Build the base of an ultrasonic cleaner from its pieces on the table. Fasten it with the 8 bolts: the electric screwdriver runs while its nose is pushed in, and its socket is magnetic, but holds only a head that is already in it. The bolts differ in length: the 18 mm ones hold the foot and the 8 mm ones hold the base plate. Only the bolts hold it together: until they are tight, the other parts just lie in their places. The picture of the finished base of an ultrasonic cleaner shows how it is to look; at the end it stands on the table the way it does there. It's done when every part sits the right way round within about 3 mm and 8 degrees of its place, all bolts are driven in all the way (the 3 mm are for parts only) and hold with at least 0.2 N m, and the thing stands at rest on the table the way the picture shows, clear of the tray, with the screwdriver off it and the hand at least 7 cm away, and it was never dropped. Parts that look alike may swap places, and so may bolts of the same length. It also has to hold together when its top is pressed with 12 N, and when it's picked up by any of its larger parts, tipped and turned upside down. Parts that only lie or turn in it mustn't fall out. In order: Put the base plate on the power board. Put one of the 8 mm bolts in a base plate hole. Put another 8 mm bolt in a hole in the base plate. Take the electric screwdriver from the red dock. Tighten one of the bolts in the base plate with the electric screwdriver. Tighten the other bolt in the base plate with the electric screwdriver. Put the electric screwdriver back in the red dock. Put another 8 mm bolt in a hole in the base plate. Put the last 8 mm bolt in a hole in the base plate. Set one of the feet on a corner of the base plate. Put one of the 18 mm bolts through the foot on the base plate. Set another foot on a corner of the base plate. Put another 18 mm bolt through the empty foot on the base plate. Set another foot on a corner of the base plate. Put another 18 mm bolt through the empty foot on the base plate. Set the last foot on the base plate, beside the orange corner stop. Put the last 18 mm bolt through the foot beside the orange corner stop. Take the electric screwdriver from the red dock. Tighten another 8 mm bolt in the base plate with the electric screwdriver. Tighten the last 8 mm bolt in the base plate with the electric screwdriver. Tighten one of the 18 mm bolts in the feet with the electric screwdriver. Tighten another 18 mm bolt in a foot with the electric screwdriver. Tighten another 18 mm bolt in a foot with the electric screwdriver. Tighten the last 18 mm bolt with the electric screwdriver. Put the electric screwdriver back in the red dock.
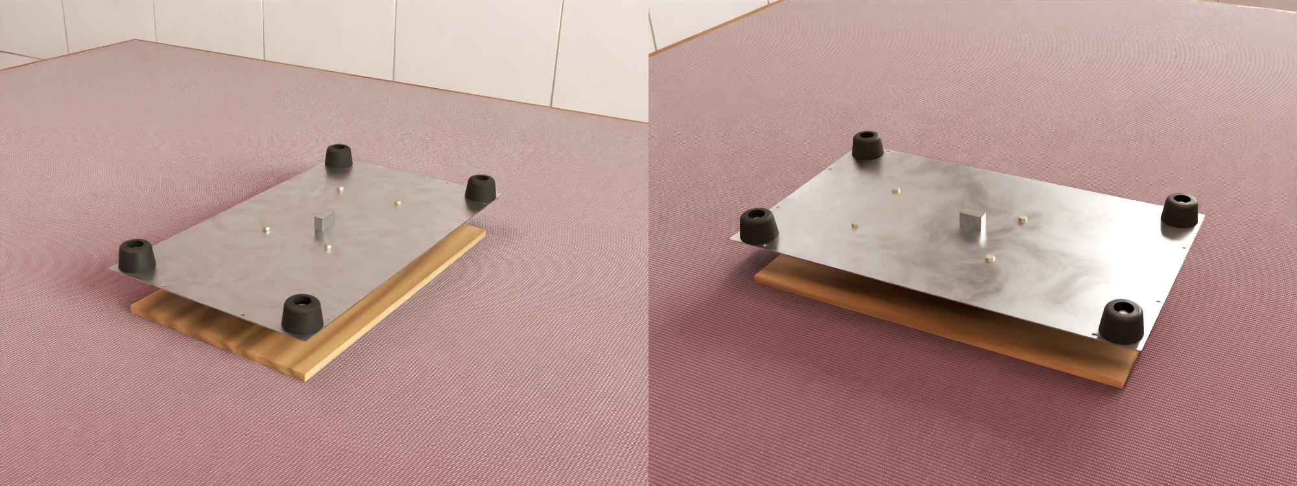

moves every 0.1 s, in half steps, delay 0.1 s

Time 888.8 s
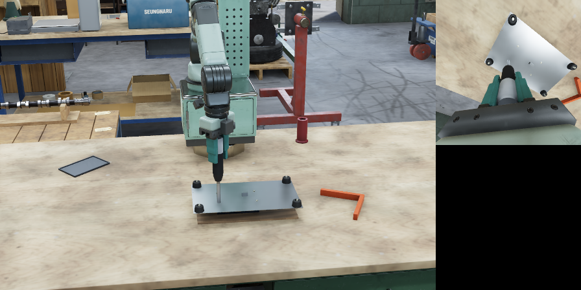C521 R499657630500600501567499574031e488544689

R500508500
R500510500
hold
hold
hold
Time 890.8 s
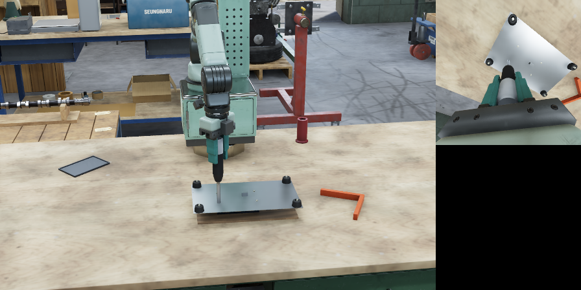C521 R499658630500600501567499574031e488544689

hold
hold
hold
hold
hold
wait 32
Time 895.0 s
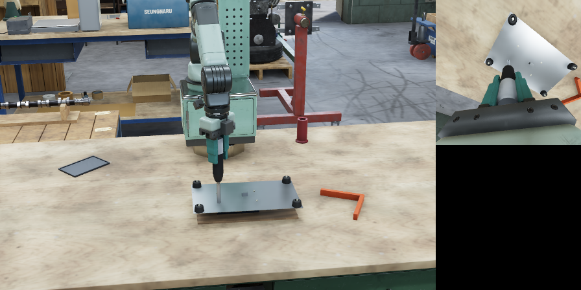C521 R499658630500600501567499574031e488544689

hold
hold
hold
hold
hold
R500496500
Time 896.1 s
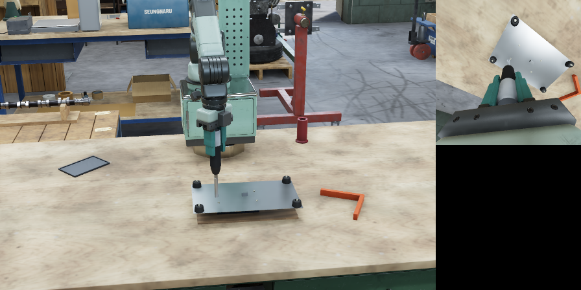C521 R497649627500600500567500574031e486542691

R458494454
R470498470497500500500
R482498483
R494498492
hold
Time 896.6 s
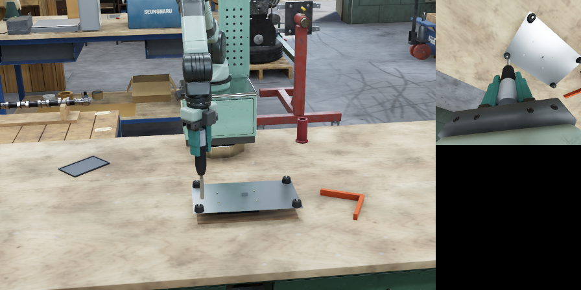C521 R487647617501600499567500574031e482546687

hold
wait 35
R497504502
R492512509
R490516510
R492512506
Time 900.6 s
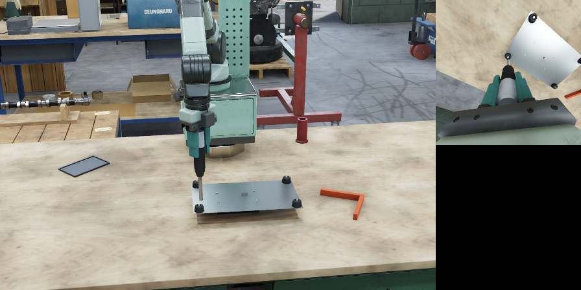C521 R486649618501600499567500574031e481547687

R495508504
R498506501
R500504500
hold
hold
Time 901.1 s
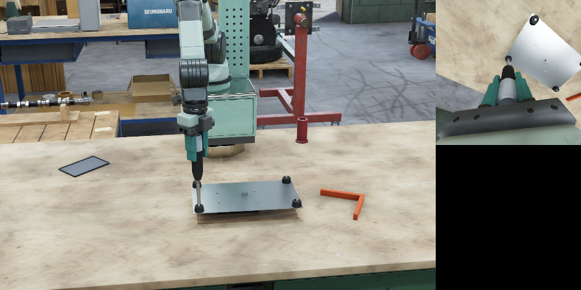C521 R485651619501600499567500574031e480547687

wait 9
R500500500
hold
hold
hold
R500500500
hold
R500502500
hold
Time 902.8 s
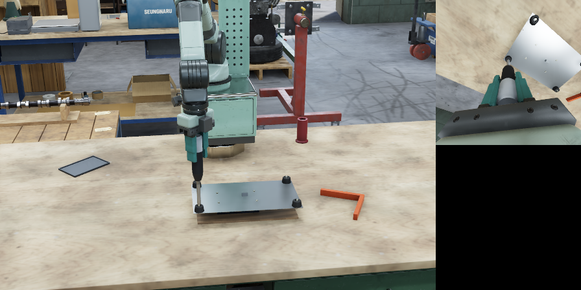C521 R485651619501600499567500574031e480547687

R500500500
R500500500
hold
R500502500
hold
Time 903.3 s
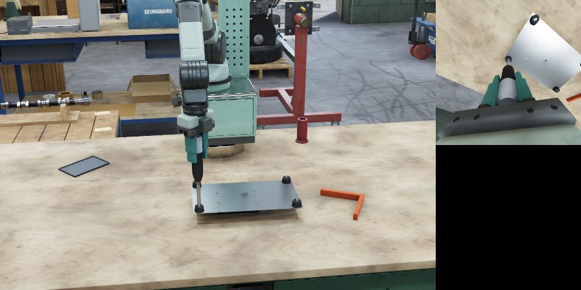C521 R485652619501600499567500574031e480548687

R501500502
hold
R500500500
hold
hold
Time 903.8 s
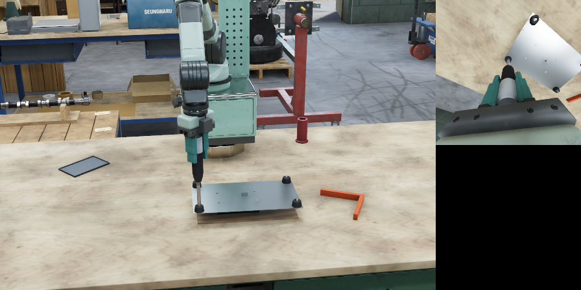C521 R485652619500600499567500574031e481548687

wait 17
R500500500
R500506500
R500512500
R500516500
hold
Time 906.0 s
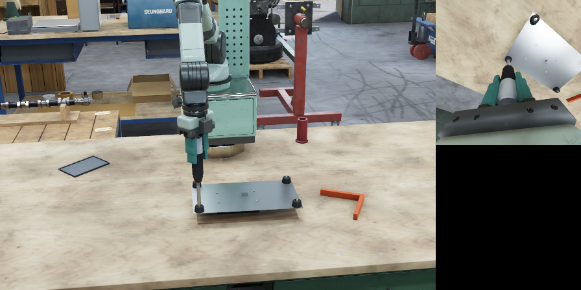C521 R485653619501600499567500574031e480548686

hold
R500510503
hold
R500512503
hold
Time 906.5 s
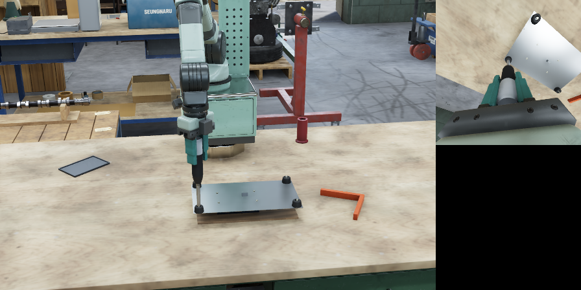C521 R485653618500600498567501574031e481548686

hold
hold
R501510504
hold
hold
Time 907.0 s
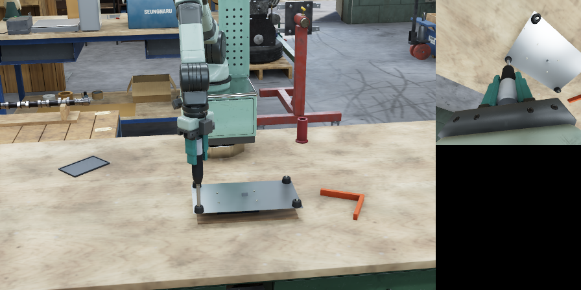C521 R485653618500600499567501574031e481548686

R501512504
hold
hold
hold
hold
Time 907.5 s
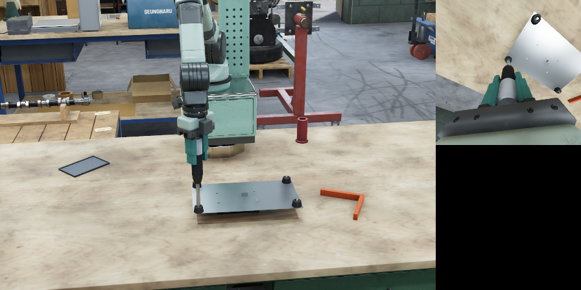C521 R485653619500600499567501574031e481548686

hold
hold
R501510502
hold
hold
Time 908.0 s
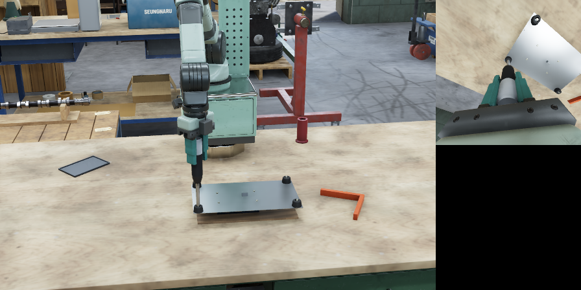C521 R485653619500600499567501574031e481548686

R504512502
hold
hold
R501510502
hold
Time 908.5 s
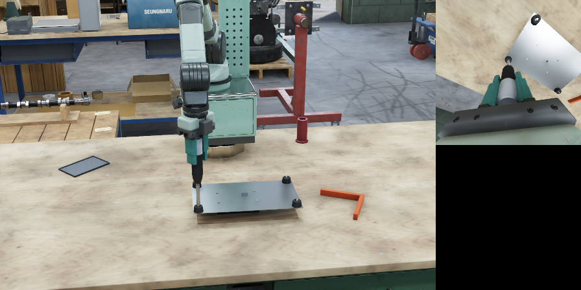C521 R485653619499600499567501574031e481548686

hold
R502512503
hold
hold
hold
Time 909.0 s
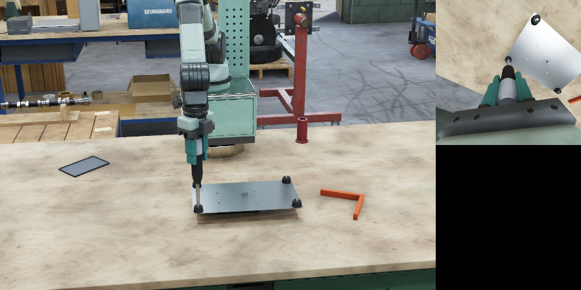C521 R485653619499600499567501574031e481548686

R503510500
hold
hold
R501512502
hold
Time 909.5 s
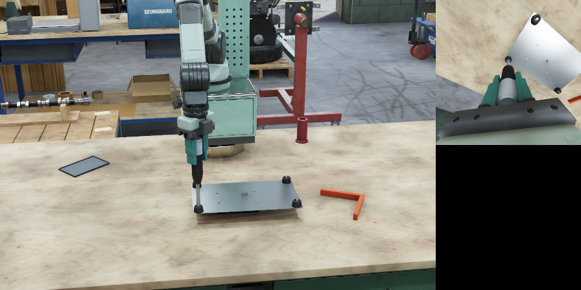C521 R485653619500600499567501574031e481548686

R502512503
hold
R502510503
hold
R501512502
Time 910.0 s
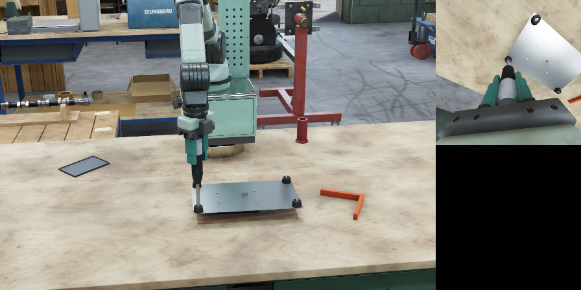C521 R485653619499600499567501574031e481548686

hold
hold
hold
R502510503
hold
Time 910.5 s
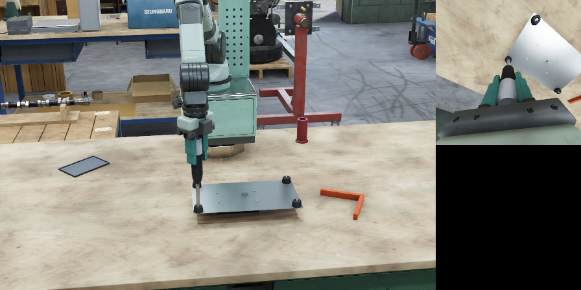C521 R485653619500600499567501574031e481548686

hold
R503512500
hold
hold
R501510502
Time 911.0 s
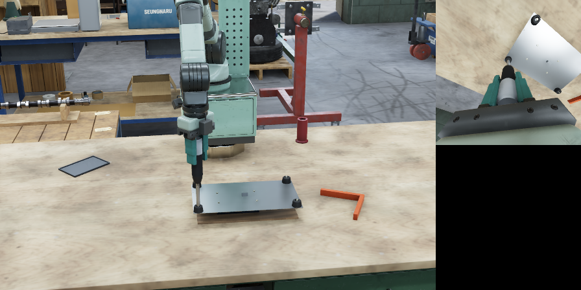C521 R485653619500600499567501574031e481548686

hold
hold
R502512503
hold
hold
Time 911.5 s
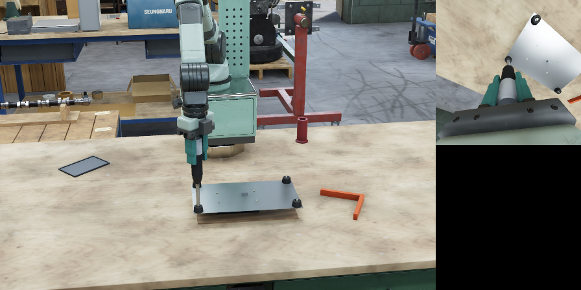C521 R485653619500600499567501574031e481548686

R503510500
hold
hold
R502512503
hold
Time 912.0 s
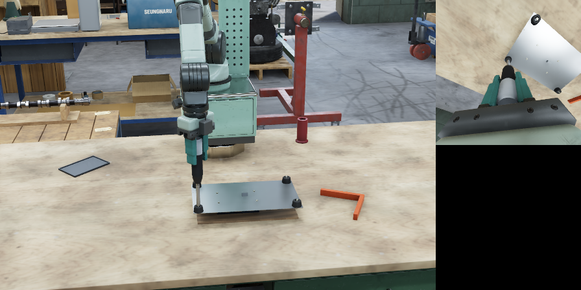C521 R485653619500600499567501574031e481548686

hold
hold
R501512502
hold
Re505504496
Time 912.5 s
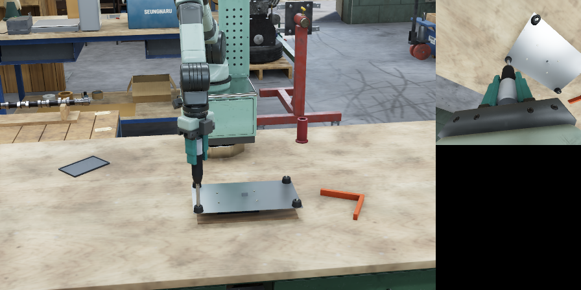C521 R485653619499600499567501574031e481548686

hold
hold
hold
hold
hold
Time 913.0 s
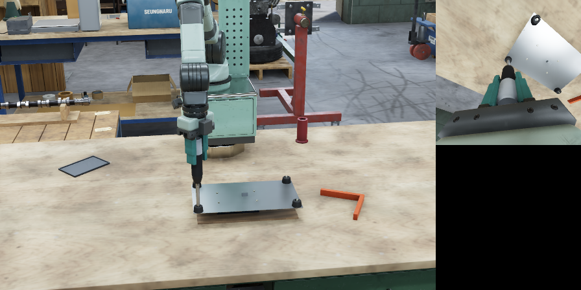C521 R485653619500600499567501574031e482548686

hold
hold
hold
hold
R504510502
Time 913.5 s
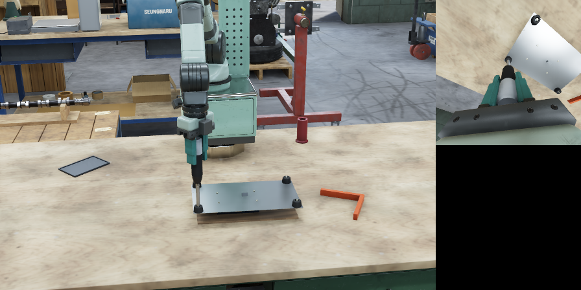C521 R485653619500600499567501574031e482548686

hold
R504512502
hold
R505510504
hold
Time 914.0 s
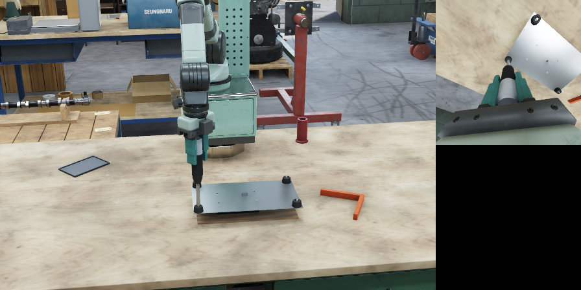C521 R485653619499600499567501574031e482548686

hold
R502512503
R502512503
hold
hold
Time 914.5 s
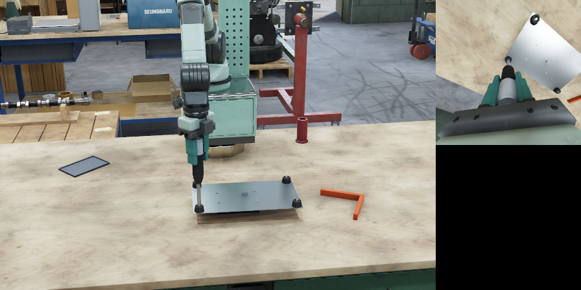C521 R485653619500600499567501574031e482548686

hold
hold
hold
hold
hold
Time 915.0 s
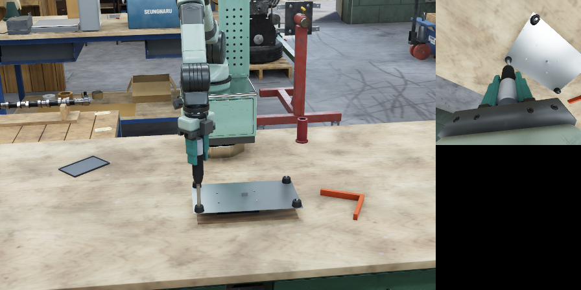C521 R485654619500600499567501574031e482548686

hold
R501510502
R501512502
hold
hold
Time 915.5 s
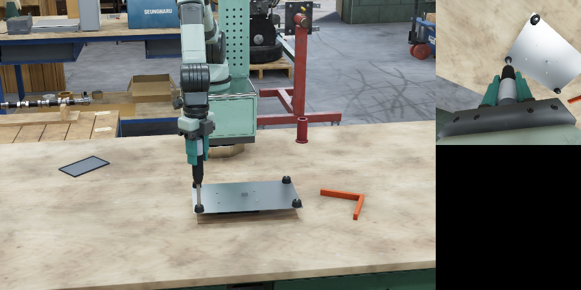C521 R485654619500600499567501574031e482548686

R504510502
hold
hold
hold
hold
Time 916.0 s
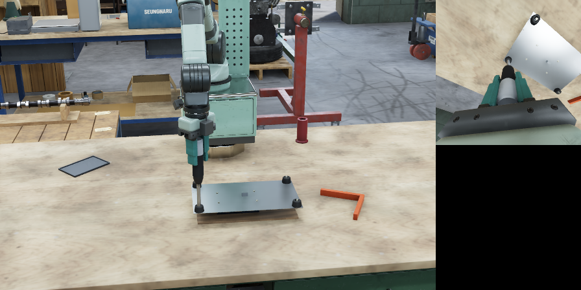C521 R486654619499600499567501574031e482548686

hold
R501508502
hold
hold
hold
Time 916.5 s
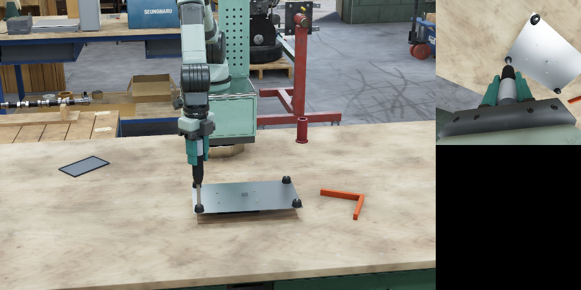C521 R485654619500600499567501574031e482548686

hold
hold
hold
hold
hold
